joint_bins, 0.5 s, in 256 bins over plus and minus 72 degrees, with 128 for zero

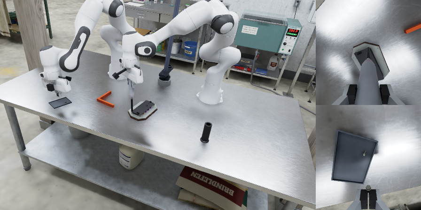R joints 22 30 -33 124 41 38 -33, 599 -461 80, 1 13 -99, 14 98 13, 2. L joints -8 27 58 117 -35 55 34, 479 -45 206, 7 8 -99, -57 -82 -10, 32. Camera 1554 473 842, -80 -26 -54, -36 93 8

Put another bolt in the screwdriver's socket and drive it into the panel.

125 119 133 134 155 154 152 0 148 130 119 121 114 142 144 0
